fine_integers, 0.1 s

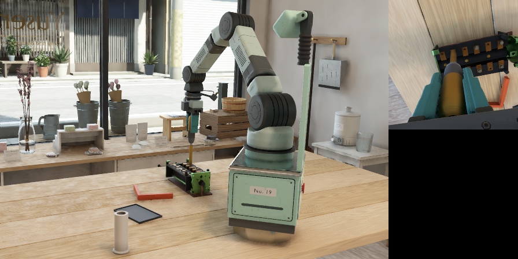R 358 -424 224, 0 0 -100, -64 77 0, 30. Camera -153 1513 623, 25 -95 -20, -97 -26 3
35773,-42400,22441,-10662,29514,-25,2994

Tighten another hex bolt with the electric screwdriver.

35673,-42353,22024,-10663,29561,21,1993
